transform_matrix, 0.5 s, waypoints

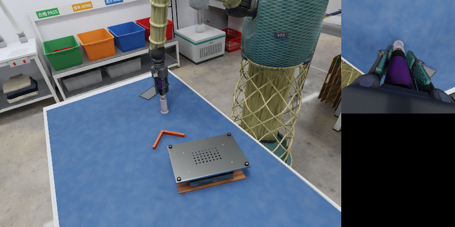R 395 -571 161, 2 0 -100, -13 -99 -1, 35. Base. Camera 1362 -61 831, -71 -35 -61, -37 92 -9
matrix: 0.991 -0.134 0.019 0.395 -0.134 -0.991 0.004 -0.571 0.018 -0.007 -1.000 0.161; gripper: 0.035
base: 0.000 0.000 0.000

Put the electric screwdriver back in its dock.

matrix: 0.991 -0.135 0.019 0.395 -0.135 -0.991 0.004 -0.571 0.019 -0.007 -1.000 0.153; gripper: 0.025
